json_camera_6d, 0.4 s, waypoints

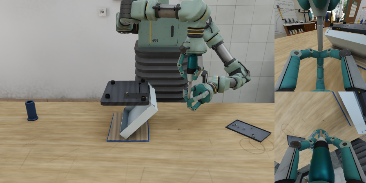R 216 -64 914, 0 94 34, -34 -32 88, 22, tips 0 -19 146, 20 12 147, -13 9 146. L 207 42 946, -73 32 -60, -63 -67 40, 0, tips 0 7 132, 6 -5 132, -7 -4 131. Base. Camera 515, -1 -93 -37
{"right": {"position": [0.216, -0.064, 0.914], "rotation": [-0.940, 0.120, -0.319, -0.340, -0.320, 0.884], "gripper": 0.022, "thumb": [0.000, -0.019, 0.146], "index": [0.020, 0.012, 0.147], "middle": [-0.013, 0.009, 0.146]}, "left": {"position": [0.207, 0.042, 0.946], "rotation": [0.273, -0.672, -0.688, -0.627, -0.667, 0.403], "gripper": 0.000, "thumb": [0.000, 0.007, 0.132], "index": [0.006, -0.005, 0.132], "middle": [-0.007, -0.004, 0.131]}, "base": [0.000, 0.000, 0.000]}

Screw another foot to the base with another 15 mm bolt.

{"right": {"position": [0.216, -0.064, 0.913], "rotation": [-0.388, 0.342, -0.856, -0.921, -0.181, 0.345], "gripper": 0.008, "thumb": [0.000, 0.007, 0.130], "index": [-0.012, -0.009, 0.123], "middle": [0.016, -0.009, 0.122]}, "left": {"position": [0.207, 0.041, 0.946], "rotation": [0.273, -0.672, -0.688, -0.626, -0.668, 0.403], "gripper": 0.000, "thumb": [0.000, 0.005, 0.131], "index": [0.002, -0.002, 0.129], "middle": [-0.004, -0.002, 0.129]}, "base": [0.000, 0.000, 0.000]}
